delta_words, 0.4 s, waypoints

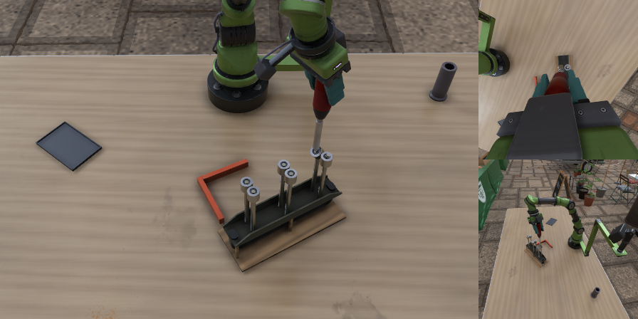R 141 589 637, 28 94 20, 57 0 -82, 38. Camera 956, -1 78 63, 100 2 0

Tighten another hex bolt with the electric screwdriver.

R right 16 up 9 away 13 tipaway 0 close 9
